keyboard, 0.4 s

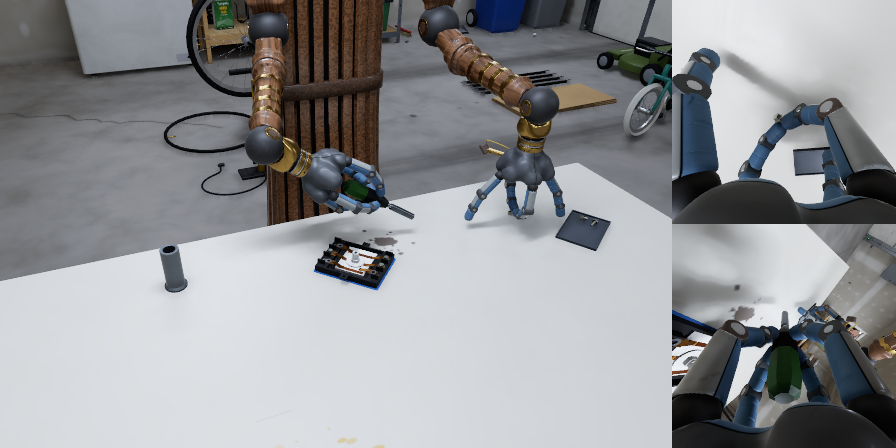R 90 635 1061, 84 53 13, 54 -83 -14, 26, tips 0 -23 178, 25 -1 178, 1 23 178, -21 0 178. L 452 709 1114, 1 100 0, -7 0 100, 0, tips 0 9 163, 116 0 177, 0 -9 163, -116 0 177. Base. Camera 745, 0 56 83, 100 -1 0

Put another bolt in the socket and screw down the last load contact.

R> x15 L> a48 f15 w11 q7
